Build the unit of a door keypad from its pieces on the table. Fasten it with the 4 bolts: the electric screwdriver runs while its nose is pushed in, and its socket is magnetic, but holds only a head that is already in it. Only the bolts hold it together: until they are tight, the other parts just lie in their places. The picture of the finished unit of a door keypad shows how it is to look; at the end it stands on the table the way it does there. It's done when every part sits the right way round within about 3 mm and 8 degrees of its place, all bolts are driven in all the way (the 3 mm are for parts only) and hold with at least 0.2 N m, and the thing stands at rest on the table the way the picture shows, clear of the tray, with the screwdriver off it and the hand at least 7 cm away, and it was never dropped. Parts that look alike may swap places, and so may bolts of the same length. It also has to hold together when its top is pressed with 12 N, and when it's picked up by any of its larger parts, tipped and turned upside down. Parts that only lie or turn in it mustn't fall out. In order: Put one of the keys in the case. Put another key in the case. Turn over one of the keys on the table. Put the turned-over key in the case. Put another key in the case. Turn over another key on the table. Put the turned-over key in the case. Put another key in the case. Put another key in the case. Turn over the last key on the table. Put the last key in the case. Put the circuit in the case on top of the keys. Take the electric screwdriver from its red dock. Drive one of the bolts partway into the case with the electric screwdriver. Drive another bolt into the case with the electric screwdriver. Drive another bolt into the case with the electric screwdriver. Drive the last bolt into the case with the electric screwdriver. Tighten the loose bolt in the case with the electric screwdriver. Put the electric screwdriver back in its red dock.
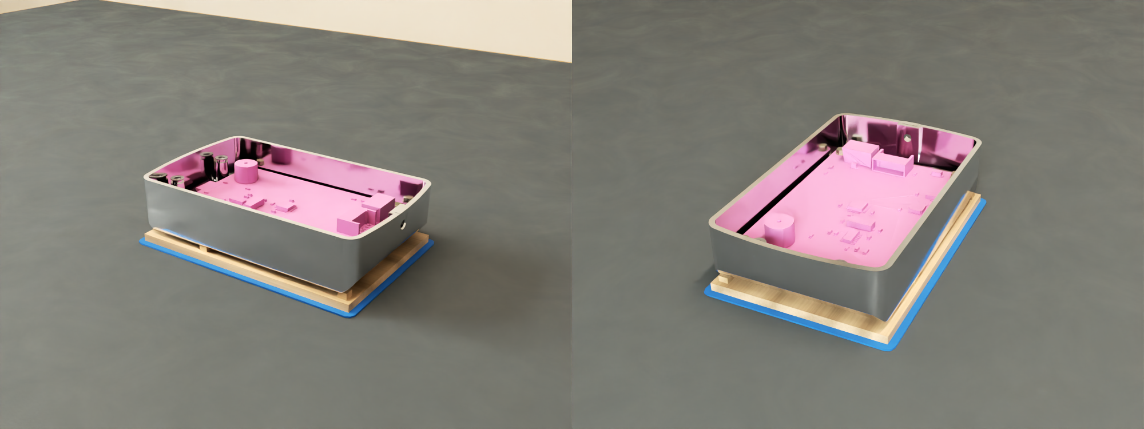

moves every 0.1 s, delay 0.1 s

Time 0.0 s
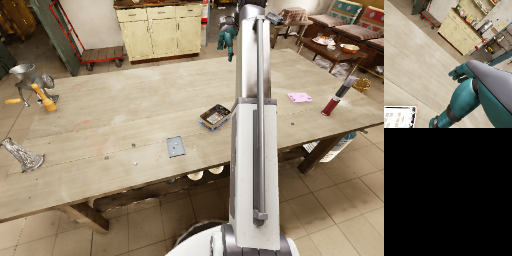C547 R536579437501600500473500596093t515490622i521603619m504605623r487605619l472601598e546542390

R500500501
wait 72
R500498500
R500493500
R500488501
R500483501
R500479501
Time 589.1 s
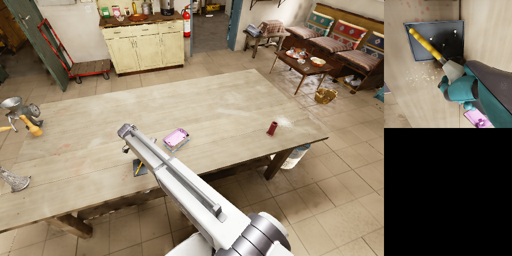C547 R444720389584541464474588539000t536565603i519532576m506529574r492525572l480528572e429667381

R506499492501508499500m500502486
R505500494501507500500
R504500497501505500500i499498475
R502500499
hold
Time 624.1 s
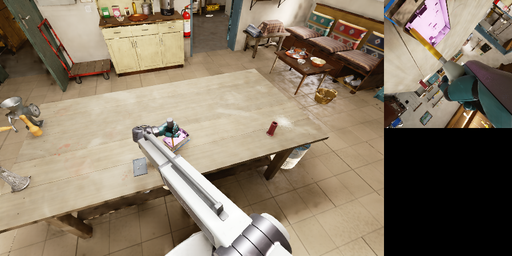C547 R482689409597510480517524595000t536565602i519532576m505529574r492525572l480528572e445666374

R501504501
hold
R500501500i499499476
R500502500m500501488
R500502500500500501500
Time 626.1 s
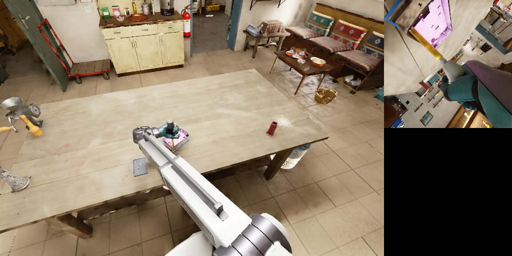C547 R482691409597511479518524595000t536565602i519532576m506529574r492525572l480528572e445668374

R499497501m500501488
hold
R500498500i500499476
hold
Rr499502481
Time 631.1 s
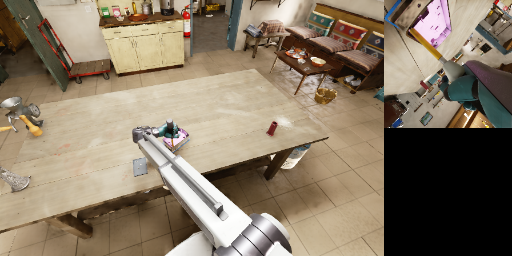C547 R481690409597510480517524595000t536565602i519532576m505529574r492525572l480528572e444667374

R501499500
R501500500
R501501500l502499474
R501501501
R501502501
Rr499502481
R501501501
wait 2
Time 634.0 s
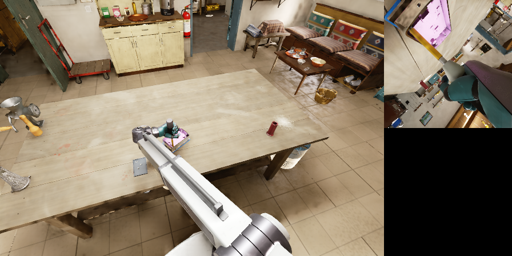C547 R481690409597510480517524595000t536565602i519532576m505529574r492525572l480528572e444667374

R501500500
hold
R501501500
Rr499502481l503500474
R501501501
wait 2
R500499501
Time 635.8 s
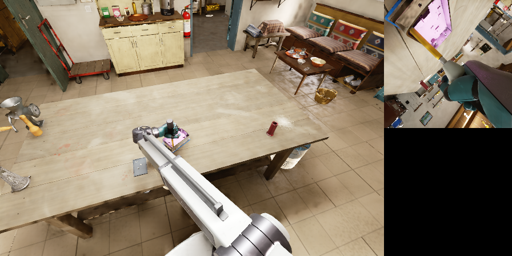C547 R482691409597510480517524595000t536565602i519532576m506529574r492525572l480528572e445668374

R501500500l503500474
R501501500
R501501501
R501501501r500502481
Rm500501488
R501501500
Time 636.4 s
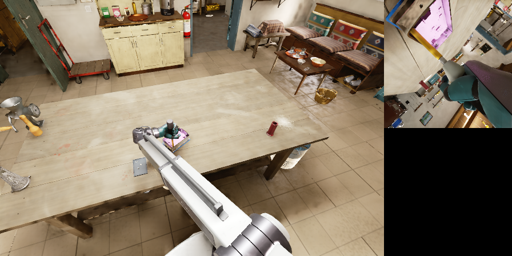C547 R482691409597510480517524595000t536565602i519532576m506529574r492525572l480528572e445668374

hold
R501501501
hold
R500501501
R500501501500500501500
R500501501499499503500l502499474
Rm500501487
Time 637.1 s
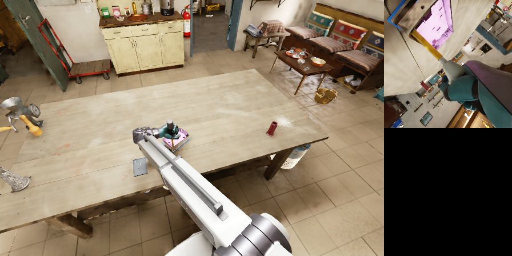C547 R482692409597511480517525595000t536565602i519532576m506529574r492525572l480528572e445669374

R500500500499500503500
R500501500500500501500
R500501500501501500500
R500501501502501498500
R501501501502501498500l503500474
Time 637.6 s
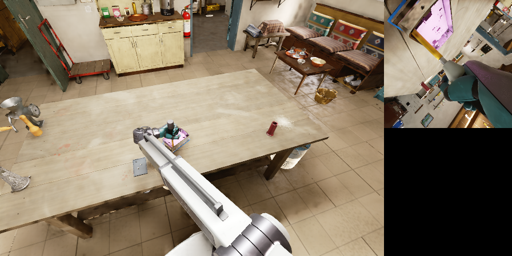C547 R482692409597512480517525595000t536565602i519532576m506529574r492525572l480528572e445668374

R501501502502501500500
R501500501501500503500
R501500501499499504500
R500500501497499505500
R500499501500500500500
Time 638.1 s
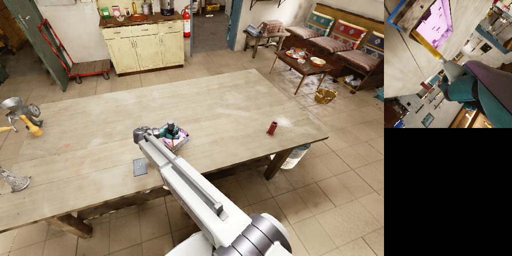C547 R482692409597513480516525595000t536565602i519532576m506529574r492525572l480528572e446667374

R500499500m500501488
hold
hold
hold
hold
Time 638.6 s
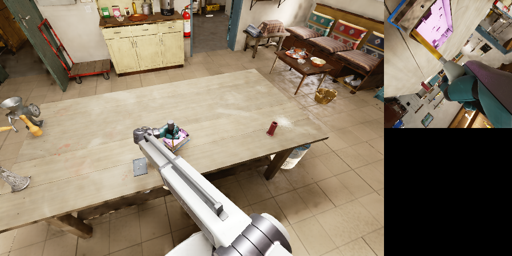C547 R482692408597512480517524596000t536565602i519532576m505529574r492525572l480528572e445668374

hold
R501499500
hold
Rl502500474
R501500500
hold
R501501500r501502481
hold
hold
Rr500502481
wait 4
R501502501499500499500
hold
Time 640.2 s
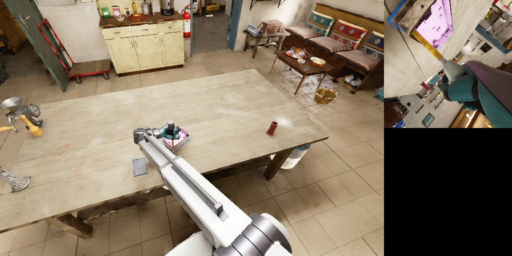C547 R482692408597513480517524596000t536565602i519532576m505529574r492525572l480528572e446668374

R501503501l503500474
hold
hold
R501502500
hold
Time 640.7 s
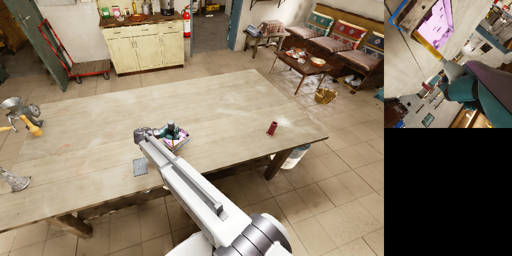C547 R482693408597513480517524596000t536565602i519532576m505529574r492525572l480528572e446668374

hold
hold
Rr499502481
Rt497510494
hold
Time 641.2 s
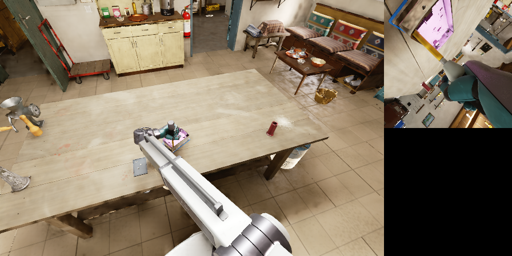C547 R482693408597513480517523596000t536565602i519532576m505529574r492525572l480528572e446669374

Rr500502481l502500474
hold
hold
hold
hold
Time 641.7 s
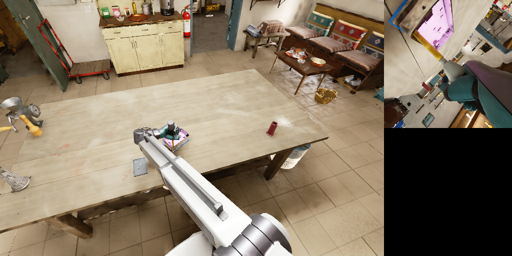C547 R482693408597513480517523596000t536565602i519532576m505529574r492525572l479528572e446669374

hold
hold
R501501501
Rl503500474
hold
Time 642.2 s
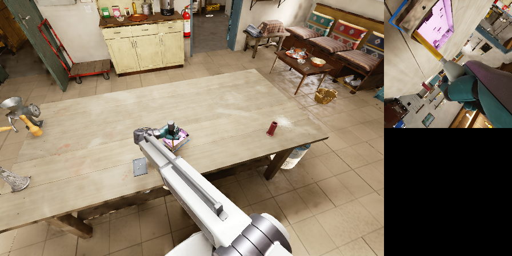C547 R482693408597513480517524596000t536565602i519532576m505529574r492525572l479528572e446669374

hold
hold
R501500500r501502481
R501499500500500500500t498510494
R501498501
R501498501r500502481
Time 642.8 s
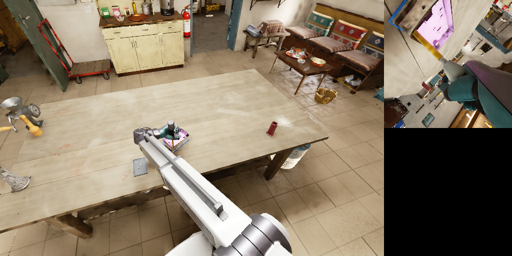C547 R483693408597513480517523596000t536565602i519532576m505529574r492525572l480528572e446668373

R500497501499500501500
R501495501t498510493
R501494501
R501495501
R501495501
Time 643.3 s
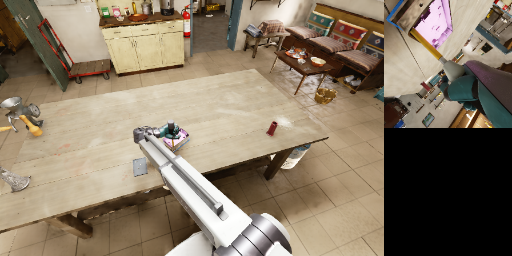C547 R483691408597513479517524596000t536565602i519532576m505529574r492525572l480528572e446667374

R501493501
R502490501
R501488500m501501488
R500486500
R497487500
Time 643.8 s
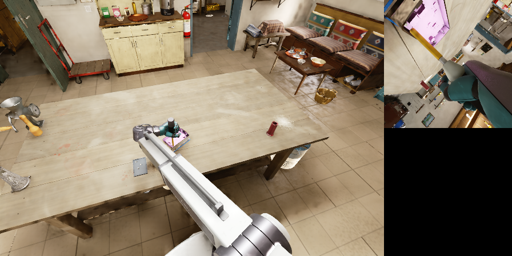C547 R483687408597513479517524596000t536565602i519532576m506529574r492525572l480528572e446663374

R492490500
R489493500m500501488
R488495501500500500500r499502481
R492497501l502499474
R496499501
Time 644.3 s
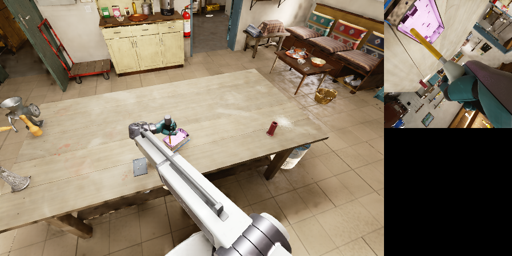C547 R478683408597513480517524596000t536565602i519532576m506529574r492525572l480528572e441660374

hold
hold
Rt497510494l502500474
Rm500501488r500502481
hold
Rl503500474
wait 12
Rm499501488
Rt498510493
Rl502500474
Rm500501488r501502481
hold
hold
hold
hold
Rr500502481
hold
hold
Rm501501488
Ri499499476
Rt497510494
Rr499502482
Ri500499476
hold
Rl503500474
Rm500501488
hold
hold
hold
Rr500502481
hold
hold
hold
Rl502500474
Ri501499476
hold
hold
hold
hold
Ri500499476
hold
hold
Rm499501489r501502482
hold
hold
Rl503500474
hold
Rm500501488r500502481
hold
R500499501500499501500
R498499503498497501500
R494498505494495501500m501501489
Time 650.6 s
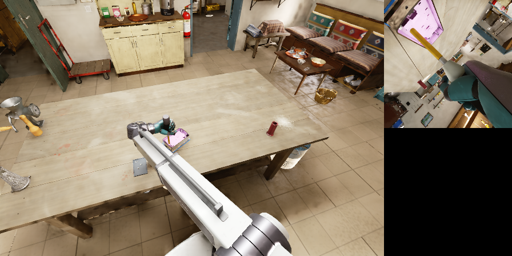C547 R477683409597512481515525596000t536565602i519532576m505529574r492525572l480528572e441660373

R489498508490492501500t498510493
R485498511488489501500r499502481
R483499512487487501500
R481500511486486501500l502500474
R480501511486486500500
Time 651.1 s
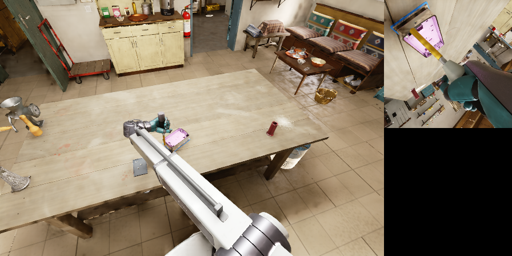C547 R468682414600510498498546589000t536565602i519532576m506529574r492525572l480528572e437656374

R478503510487486499500
R476504510488485499500
R474505509488484499500
R474506507488484499500m500501488
R473506505489484498500
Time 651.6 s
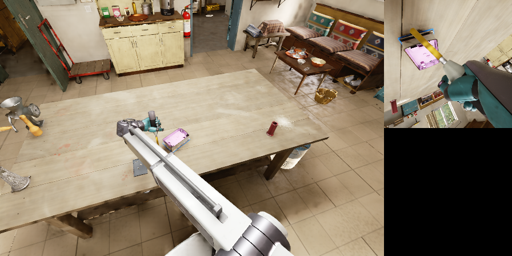C547 R457684420598508520480564574000t536565602i519532576m506529574r492525572l480528572e431655373

R472507503490484498500t498509494r500502482
R471508502490484498500
R471508501490484498500
R470509500490483497500
R471510498491483497500
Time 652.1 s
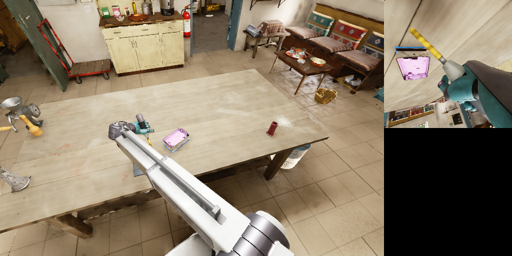C547 R440689422589508546466578553000t537565602i519532576m506529574r492525572l480528572e424656370

R470510496492483497500
R469510493492483497500
R469511492492483496500t497509494m499501489
R468511490492482496500
R469511489493482496500r501502481
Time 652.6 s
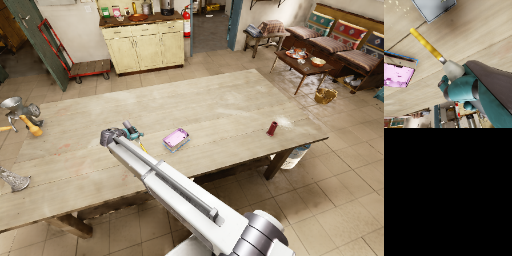C547 R423695420571509569461587529000t536566602i519532576m505529574r492525572l480528572e417658364

R469513487493482496500
R470514486494482496500
R470513485494482496500m500501488
R470512483494482496500l503500474
R470512482495482496500
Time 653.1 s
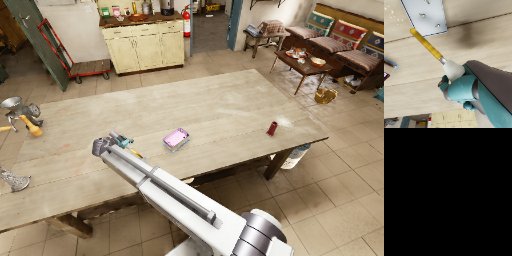C547 R404703412544512589464593505000t536566601i519532576m505529574r492525572l480528572e409663353

R471513480495482496500m501501489r500502481
R474514480495482496500
R478512482496485497500
R485508487497489498500i499499476
R491505492498493499500
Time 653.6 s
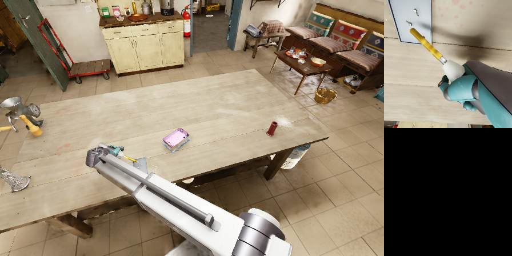C547 R389710403519515597472596490000t536566601i519532576m506529574r492525572l480528572e406667345

hold
Ri500499476
R501499501498500500500r499502481
hold
Rm500501488
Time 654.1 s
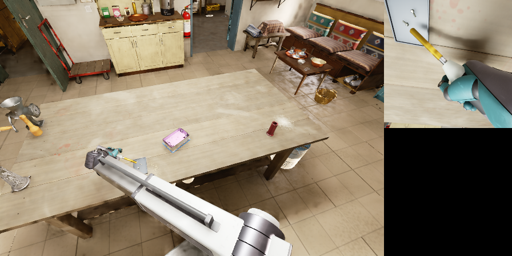C547 R388711402516516597474596488000t536566601i519532576m506529574r491525572l480528572e406668344

Rl502500474
hold
hold
R501499501499500500500r500502481
hold
hold
R501499500
Ri501499476
Rl503500474
hold
Rr501502481
hold
Ri500499476
hold
hold
Rr500502481
Rm499501489
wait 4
Rm500501489
hold
Rr499502481
Rm501501489
hold
hold
hold
Rl502500474
R501500501r500502481
R502501501
R503502501499501500500
R504504501
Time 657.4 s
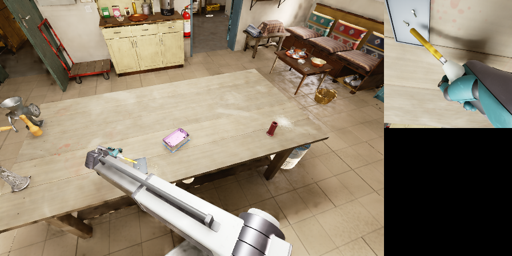C547 R389711402516516597474596488000t536566601i519532576m506529574r492525572l480528572e406668344

R505505502499500500500
R506506502
R506505501
R505504500m500501488l503500474
R504503500t498509494
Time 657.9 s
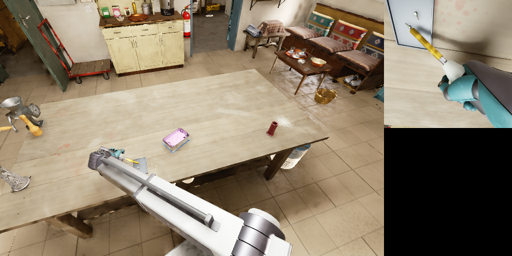C547 R391714403517516597474596488000t536566601i519532576m506529574r492525572l480528572e408671345

R503502501r501502481
R502501500
R502501500
R502501500
R502500500
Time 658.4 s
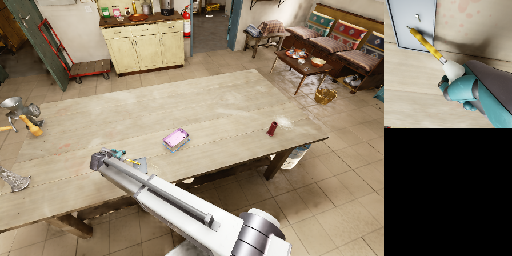C547 R392716402516516597474596488000t536566601i519532576m506529574r492525572l480528572e409672345

R502499500r500502481
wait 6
R501500501m499501489r499502481
hold
R502500501
Rl502500474
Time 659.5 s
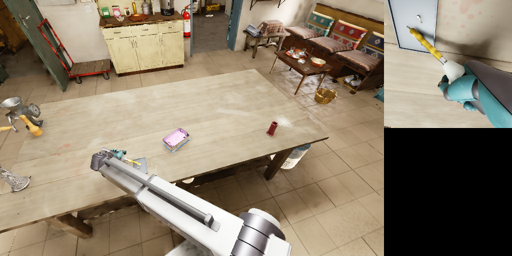C547 R393716402517517597474596488000t536566601i519532576m505529574r491525572l480528572e409672345

R501500501
Rm500501489
Rr500502481
Rm501501489
hold
hold
hold
Rl503500474
hold
hold
Rr501502481
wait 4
Ri499499476r500502481
hold
hold
Ri500499476
Rt497509495
hold
hold
hold
Rm500501488
Rr499502481
hold
hold
Rl502500474
hold
Ri501499476r500502481
hold
R502499500
R503499500
R506499500
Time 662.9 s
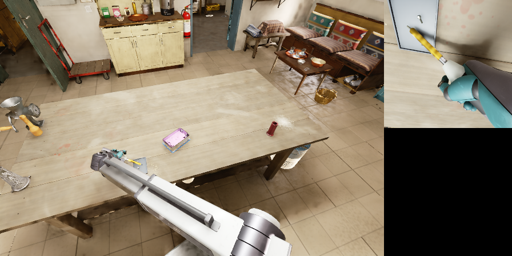C547 R393716402517517597475596488000t536565602i519532576m506529574r492525572l479528572e410672345

R507499500
R508499500i500499476l503500474
R508500500t498510494
R508500500
R507500500500501501500r501502481
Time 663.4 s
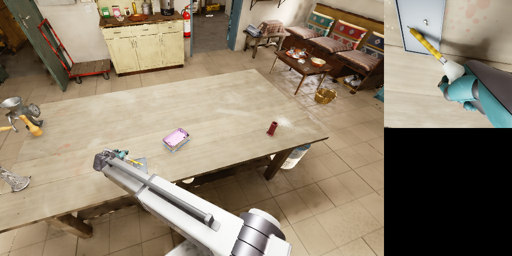C547 R396716402516517597475596488000t536565602i519532576m506529574r492525572l480528572e413672344

R506500501500502501500
R505500502500503501500
R505499506500506501500
R507499509500509501500r500502481
R508499512500511501500
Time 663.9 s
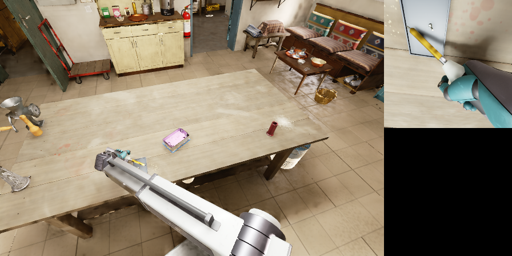C547 R399716403521516596474596489000t536565603i519532576m506529574r492525572l480528572e413672345

R509499513499513501500t498510493
R510499513500513501500
R511499512500513501500
R511500511500514501500
R512500511500514501500
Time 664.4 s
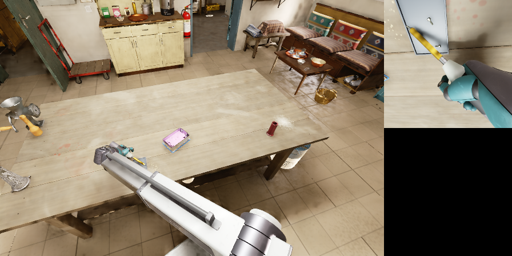C547 R405716409542516589473596495000t537565602i519532576m506529574r492525572l480528572e409673353

R512499509500513501500
R512499508500513501500
R513499508500513501500
R514499508500513501500
R515499507500514501500r499502481
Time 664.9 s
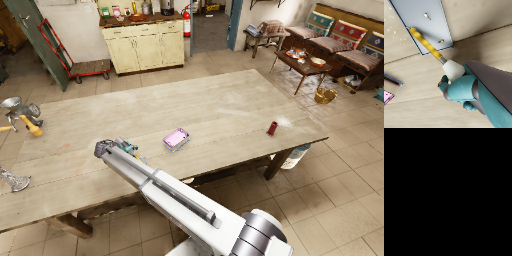C547 R413716413564516575472596503000t537565602i519532576m506529574r492525572l480528572e406673363

R515499507500514501500
R515499506500513501500
R516499505500513501500t497510494l502500474
R514499504500512500500r500502481
R511499502500509500500
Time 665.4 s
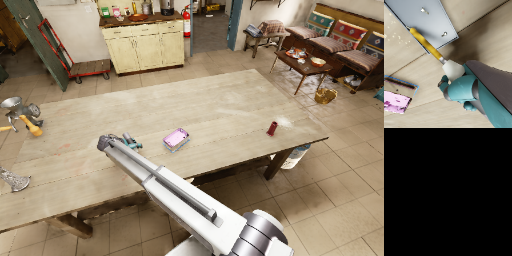C547 R421716415580517557473596510000t537565602i519532576m506529574r491525572l480528572e406673372

R508499499500506501500
R506499496
R504499494
R503499494
R502499494
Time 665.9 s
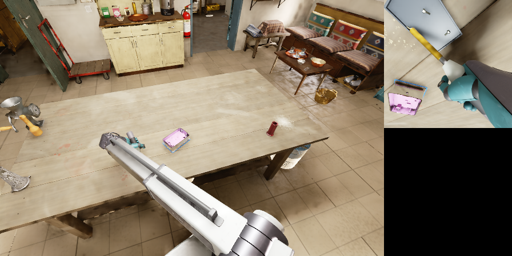C547 R424716413584516551474596512000t536565602i519532576m506529574r492525572l479528572e407673371

R503499494t497510493m500500489l503500474
R503500493
R503500493
R503499494
R503499494
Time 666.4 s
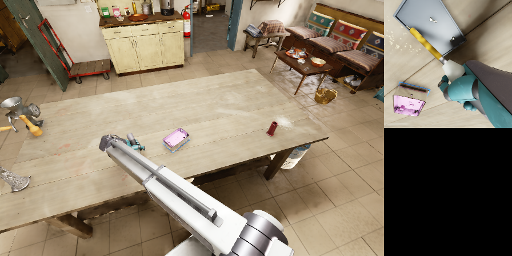C547 R425716410584516551474596512000t536565602i519532576m505529574r492525572l480528572e408673369

R503500494m500501489
R502500494r501502481
R502499495
R501499497
R501499499
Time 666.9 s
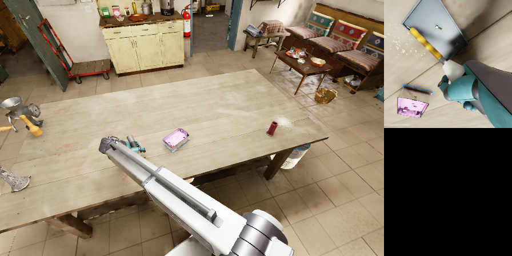C547 R426716407584517551474596512000t536565602i519532576m505529574r492525572l480528572e409673365

Rr500502481
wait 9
Rr499502481
hold
hold
hold
hold
Rr500502481
hold
hold
hold
Rl502500474
Rt498509494
hold
hold
hold
hold
Rr501502481
Rl503500474
hold
Ri499499476
Rr500502481
hold
Ri500499476
R501499500
R501499499501500501500
hold
R501499499
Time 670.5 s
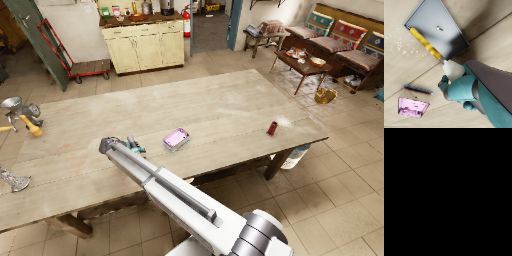C547 R426716406584516551474596512000t537565602i519532576m505529574r492525572l480528572e410673365

R501499499
hold
hold
Rt497510494r499502481
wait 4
Rr500502481
Rm501502489
Ri501499476
hold
hold
hold
Ri500499476
Rm500501489
hold
Rr501502481
hold
hold
hold
Rr500502481
hold
hold
Rm500501489
hold
hold
hold
Rl502500474
hold
Rr499502481
hold
Rm499501488
hold
hold
Rr500502481
Rm500501488l503500474
R501500500499499503500
R500501500498498505500
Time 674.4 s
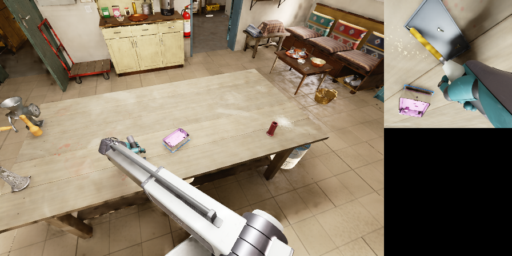C547 R426716406584516552474596512000t536565602i519532576m505529574r492525572l480528572e410672364

R500501500497496507500m501501488
R499502501495495508500
R498503501494494509500
R498503502494494510500
R498503502494494510500r501502481
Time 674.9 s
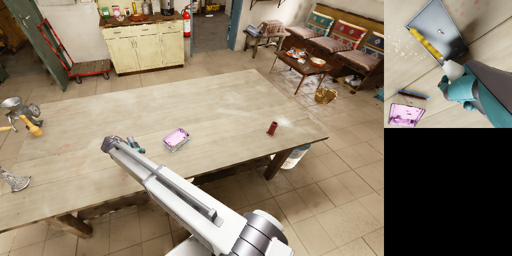C547 R425718406578529556463593503000t536565602i519532576m506529574r492525572l480528572e414669364

R499503502494494510500
R498503501494494510500
R497503501494494511500
R498503501494494510500
R499502501494494510500i499499476r500502481
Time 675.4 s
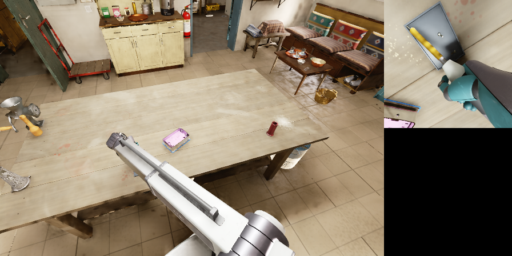C547 R423721407564549559448584487000t536565602i519532576m506529574r492525572l480528572e423665367

R499502500495495509500
R499501500497496507500
R500500500498497504500i500499476
Rm500501488
R501500501
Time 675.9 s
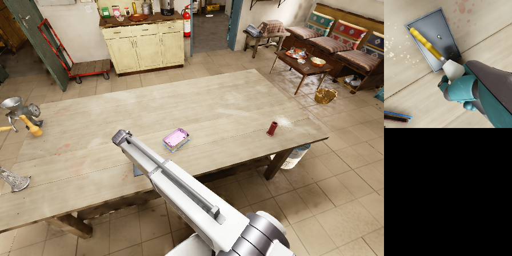C547 R422722406554559560440577478000t536565602i519532576m506529574r492525572l480528572e428664368

hold
hold
Rr499502481
hold
hold
